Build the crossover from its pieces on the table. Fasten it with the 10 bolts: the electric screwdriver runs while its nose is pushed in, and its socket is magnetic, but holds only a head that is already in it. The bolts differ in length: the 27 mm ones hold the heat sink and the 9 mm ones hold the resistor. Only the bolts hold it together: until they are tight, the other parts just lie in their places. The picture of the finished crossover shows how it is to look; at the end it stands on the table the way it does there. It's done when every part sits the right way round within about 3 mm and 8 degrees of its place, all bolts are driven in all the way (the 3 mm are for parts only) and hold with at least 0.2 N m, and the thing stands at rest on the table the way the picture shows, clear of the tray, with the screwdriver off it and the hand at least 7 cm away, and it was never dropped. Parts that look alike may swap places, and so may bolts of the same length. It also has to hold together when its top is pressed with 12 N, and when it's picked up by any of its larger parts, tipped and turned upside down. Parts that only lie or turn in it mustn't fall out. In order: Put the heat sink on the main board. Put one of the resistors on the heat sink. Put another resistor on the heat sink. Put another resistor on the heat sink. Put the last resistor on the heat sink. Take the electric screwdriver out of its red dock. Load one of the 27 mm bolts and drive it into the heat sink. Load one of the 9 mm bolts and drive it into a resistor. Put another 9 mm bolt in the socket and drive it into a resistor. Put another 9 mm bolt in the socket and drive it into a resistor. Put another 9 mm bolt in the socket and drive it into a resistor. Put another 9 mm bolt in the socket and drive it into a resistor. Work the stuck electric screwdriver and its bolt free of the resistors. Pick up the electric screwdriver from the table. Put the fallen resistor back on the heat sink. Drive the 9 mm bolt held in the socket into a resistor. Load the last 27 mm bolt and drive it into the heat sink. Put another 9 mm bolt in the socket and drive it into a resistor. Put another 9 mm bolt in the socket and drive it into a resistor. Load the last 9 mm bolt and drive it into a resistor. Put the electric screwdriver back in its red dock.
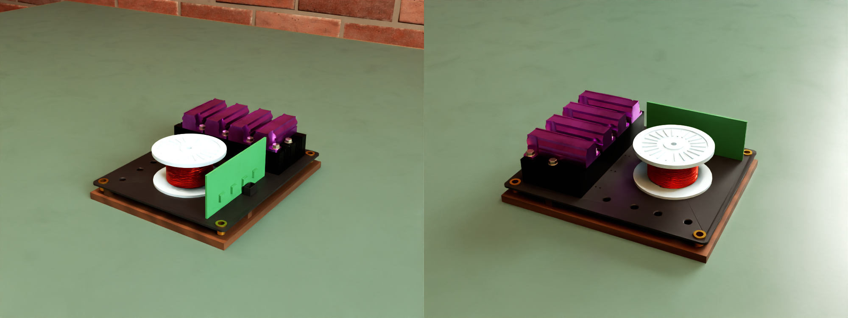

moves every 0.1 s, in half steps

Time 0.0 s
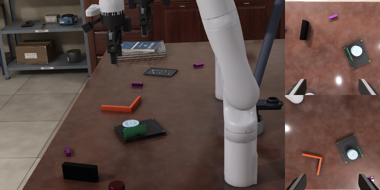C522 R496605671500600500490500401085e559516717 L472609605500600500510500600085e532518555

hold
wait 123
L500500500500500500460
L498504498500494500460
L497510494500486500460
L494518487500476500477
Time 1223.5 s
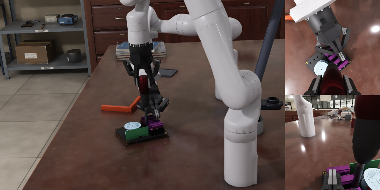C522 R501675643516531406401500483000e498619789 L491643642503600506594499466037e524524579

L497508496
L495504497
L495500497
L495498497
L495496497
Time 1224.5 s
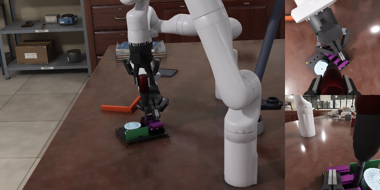C522 R501675643516531406401500483000e498619789 L491642641504600507594499466037e524524578

hold
hold
hold
hold
hold
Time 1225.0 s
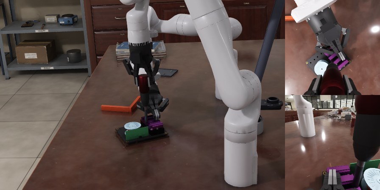C522 R501675643516531406401500483000e498619789 L491642641504600507594499466037e524524578

hold
hold
hold
hold
hold
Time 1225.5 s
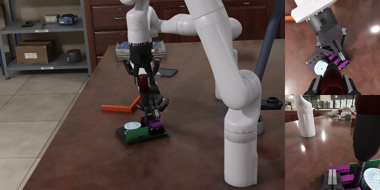C522 R501675643516531406401500483000e498619789 L491642641504600507594499466037e524524578

hold
hold
hold
hold
hold
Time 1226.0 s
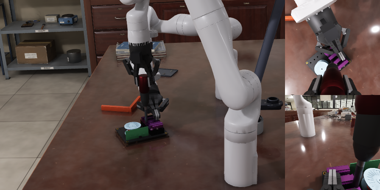C522 R501675643516531406401500483000e498619789 L491642641504600507594499466037e524524578

hold
hold
hold
hold
hold
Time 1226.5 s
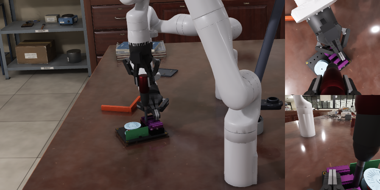C522 R501675643516531406401500483000e498619789 L491642641504600507594499466037e524524578

hold
hold
hold
hold
hold
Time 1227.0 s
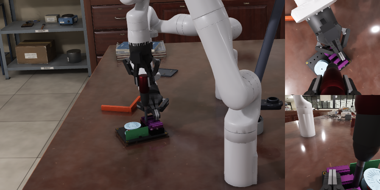C522 R501675643516531406401500483000e498619789 L491642641503600507594499466037e524524578

hold
hold
hold
hold
hold
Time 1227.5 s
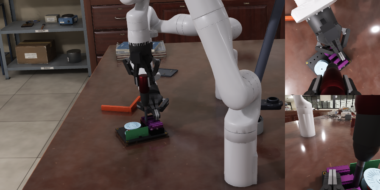C522 R501675643516531406401500483000e498619789 L491642641503600507594499466037e524524578

hold
hold
hold
hold
hold
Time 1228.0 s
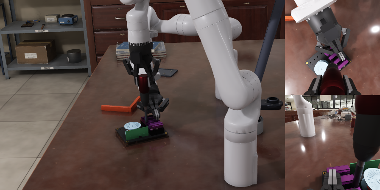C522 R501675643516531406401500483000e498619789 L491642641504600507594499466037e524524578

hold
hold
hold
hold
hold
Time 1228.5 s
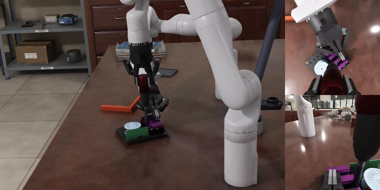C522 R501675643516531406401500483000e498619789 L491642642503600507594499466037e524524578

hold
hold
hold
hold
hold
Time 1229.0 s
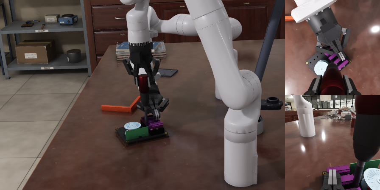C522 R501675643516531406401500483000e498619789 L491642642503600507594499466037e524524578

hold
hold
hold
hold
hold
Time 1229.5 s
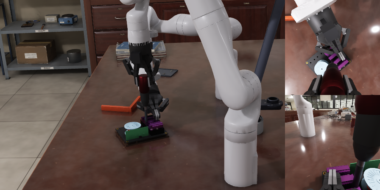C522 R501675643516531406401500483000e498619789 L491642641503600507594499466037e524524578

hold
hold
hold
hold
hold
